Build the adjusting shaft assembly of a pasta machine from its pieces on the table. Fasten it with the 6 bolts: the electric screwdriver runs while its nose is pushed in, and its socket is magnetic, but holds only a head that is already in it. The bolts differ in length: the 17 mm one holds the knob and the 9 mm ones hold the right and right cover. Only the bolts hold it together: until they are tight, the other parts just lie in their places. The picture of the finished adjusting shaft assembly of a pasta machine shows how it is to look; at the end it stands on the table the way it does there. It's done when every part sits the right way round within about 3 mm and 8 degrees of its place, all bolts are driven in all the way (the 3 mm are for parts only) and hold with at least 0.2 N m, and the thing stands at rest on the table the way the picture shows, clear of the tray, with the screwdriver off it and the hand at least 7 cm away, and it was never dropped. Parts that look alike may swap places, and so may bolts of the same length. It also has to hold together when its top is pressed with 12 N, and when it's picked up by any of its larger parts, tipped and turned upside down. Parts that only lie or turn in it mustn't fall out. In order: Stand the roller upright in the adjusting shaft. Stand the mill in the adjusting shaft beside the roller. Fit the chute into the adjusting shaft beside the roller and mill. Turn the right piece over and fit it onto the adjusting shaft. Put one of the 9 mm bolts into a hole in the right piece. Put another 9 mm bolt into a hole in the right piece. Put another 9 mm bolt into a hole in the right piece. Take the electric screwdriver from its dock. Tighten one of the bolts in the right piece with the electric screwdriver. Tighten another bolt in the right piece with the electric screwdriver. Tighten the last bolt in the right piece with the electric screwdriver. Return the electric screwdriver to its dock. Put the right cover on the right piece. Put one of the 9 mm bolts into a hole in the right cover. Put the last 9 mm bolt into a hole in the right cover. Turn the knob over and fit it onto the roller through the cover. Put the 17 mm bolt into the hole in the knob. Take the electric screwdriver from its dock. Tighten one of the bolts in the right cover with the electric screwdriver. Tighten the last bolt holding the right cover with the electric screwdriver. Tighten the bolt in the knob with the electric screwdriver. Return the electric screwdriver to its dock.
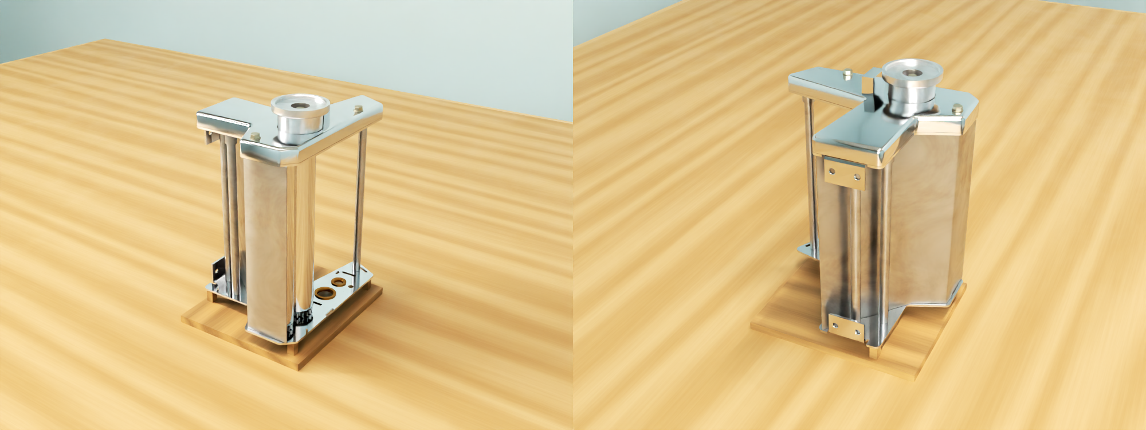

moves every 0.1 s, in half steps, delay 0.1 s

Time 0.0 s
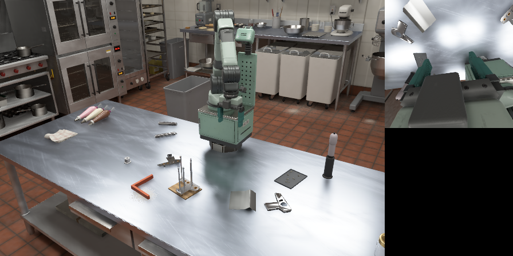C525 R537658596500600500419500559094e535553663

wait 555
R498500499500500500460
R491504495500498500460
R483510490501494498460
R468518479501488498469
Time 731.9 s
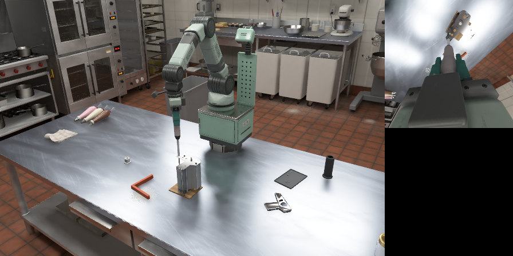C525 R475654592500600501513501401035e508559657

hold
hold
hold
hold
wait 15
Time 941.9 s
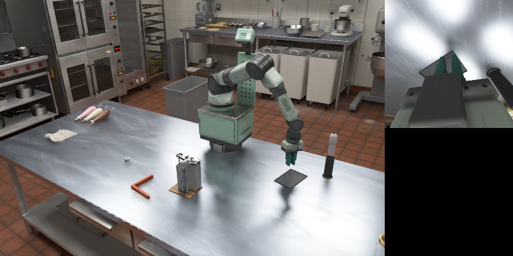C525 R616725610499600500596501529017e573598619

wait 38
R500504496
R501508491
R502512485
R504514481
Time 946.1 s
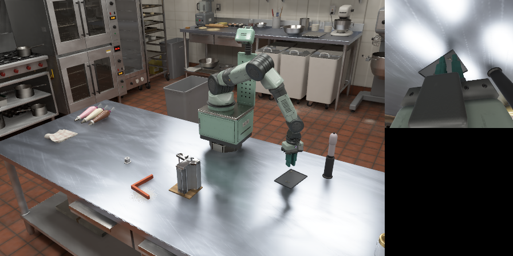C525 R616726609499600500596501529017e573599618

R506518478
R505520480
R502518485
R501514489
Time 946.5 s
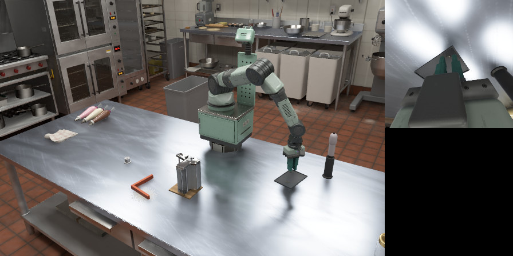C525 R617730604499600500596501529017e572604616

R500510496
R499506497
hold
hold
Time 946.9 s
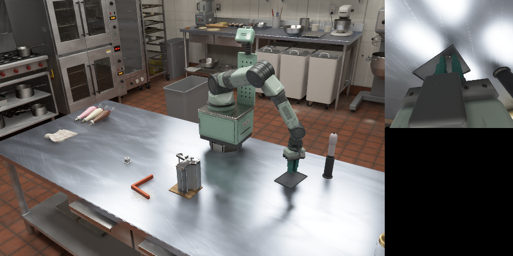C525 R617732603499600500596501529017e573606615

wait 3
R500502500
R500504500
R501506498
R501508498
R500508500
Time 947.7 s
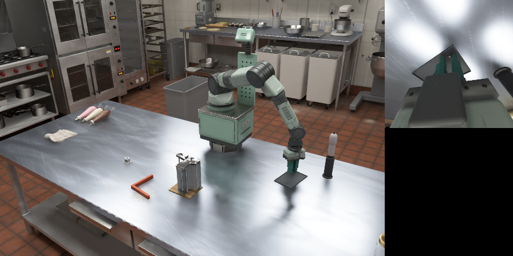C525 R617733603499600500596501529017e573607615

R499508502
R499508502
R500506500
R500500500
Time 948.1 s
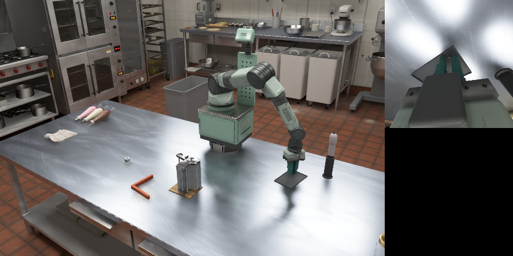C525 R617734603500600500596501529017e573608614

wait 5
R500500500500500500483
hold
hold
hold
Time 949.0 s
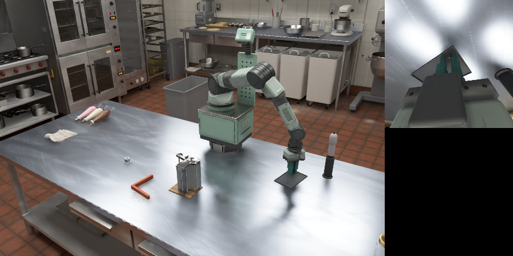C525 R617734603499600500596501529012e573608614

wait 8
R500498500
R498498496
R493498492
R489498487
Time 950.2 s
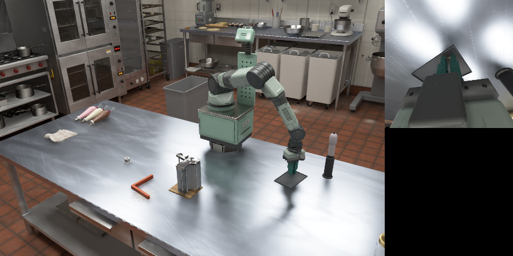C525 R616734602499600500596501529011e573608614

R489498487
R491500488
R493502489
R495502493
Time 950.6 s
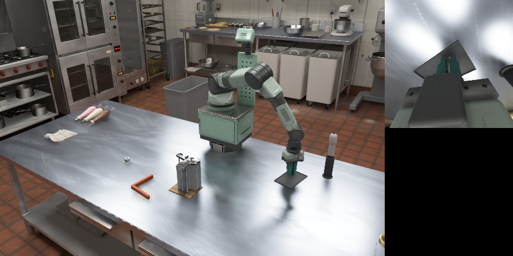C525 R614734600499600500596501529011e571608613

hold
hold
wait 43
R498500499500500500514
R498500499500500500506
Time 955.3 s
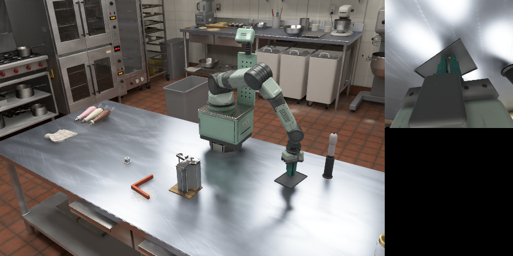C525 R614734599499600500596501529011e570608613

hold
hold
hold
hold
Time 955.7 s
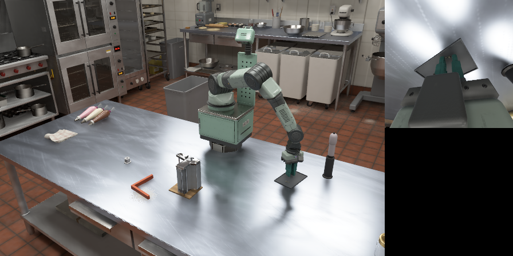C525 R614734599499600500596501529017e570608613

hold
R502496501
R502492501500498500494
R500486500500494500500
R498482499498490499500
R501480498494482499500
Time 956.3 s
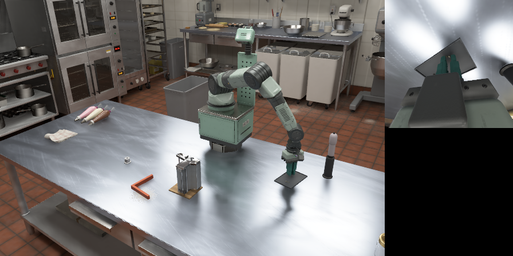C525 R614732599499600500595501531011e569607613

R501482498492474498500
R501484498491468499500
R501488498491466499500
R503488499491464499500
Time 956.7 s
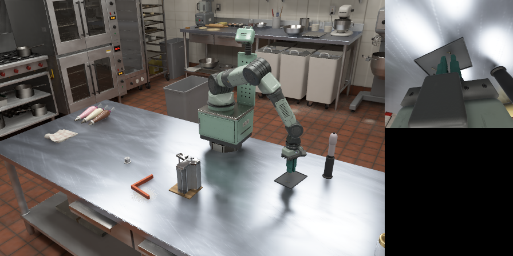C525 R614728599501600494588502548011e569602615

R503490499491464499500
R504488498489464499500
R501490498491464499500
R501492498491464499500
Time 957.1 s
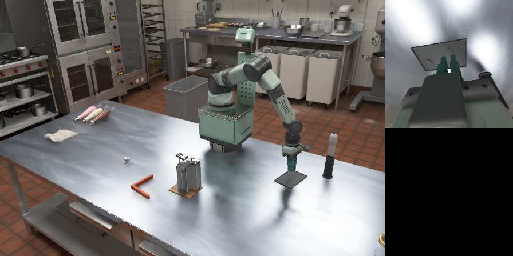C525 R615726598504599488571506570011e570599617

R503492499490464501500
R503490499490466501500
R502490501490464501500
R501492498490464501500
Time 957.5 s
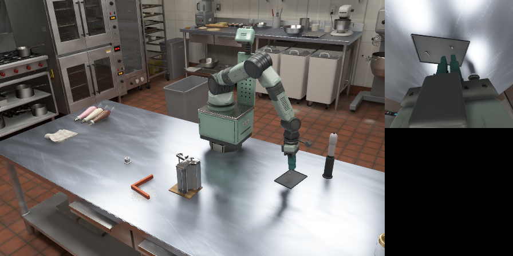C525 R615724598508598482550511586011e571596619

R501492498492464502500
R503492499492464502500e507488511
R504492500492464502500
R502494501491464504500
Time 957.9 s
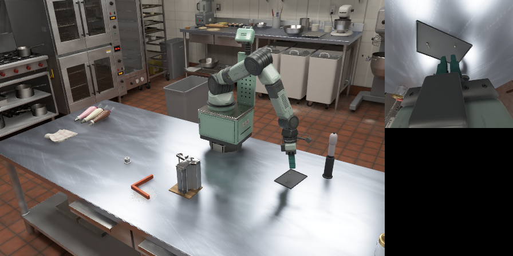C525 R615722598512597478525518595011e572593621

R502494501491464504500
R504494500492464502500
R503494499492464502500
R502494501491464504500
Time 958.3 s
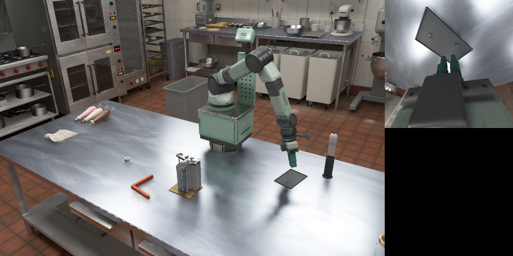C525 R616721598516596476497525597011e572591623

R502494501491466504500
R503494499491466504500
R503494499491464504500
R502494501491464504500
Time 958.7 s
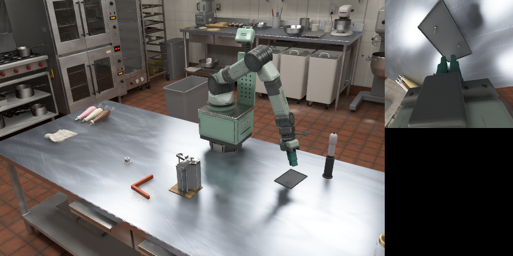C525 R617719598520594474471531591011e571590623

R502496501491466504500
R503498502493464505500
R503498502493464505500
R503496502491464504500
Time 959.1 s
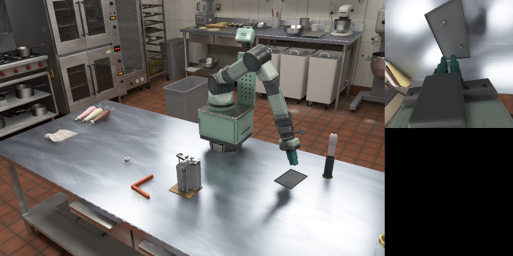C525 R617718598524593474446535577011e570590623

R502496501491464504500
R503496502493464505500
R502498501492466507500
R502498501492464507500
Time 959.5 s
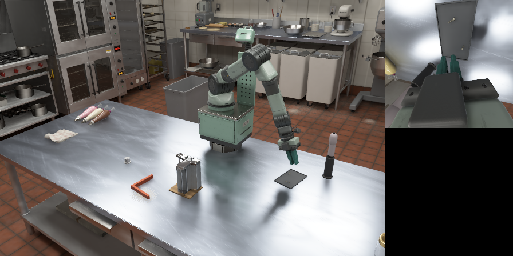C525 R618718599528593475427537557011e569589623

R502498504493464505500
R503498502491464504500
R503498502493464505500
R501500503492464507500
